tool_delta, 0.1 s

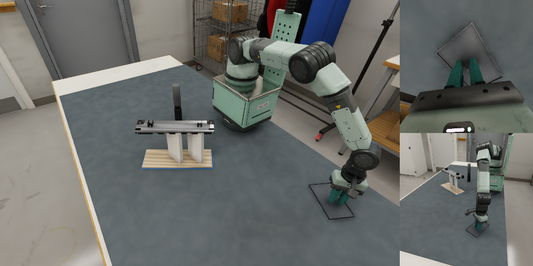R 502 701 450, -2 100 -6, -95 0 32, 20. Camera 1482, 0 65 76, 100 0 0

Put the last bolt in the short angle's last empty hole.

R500500503
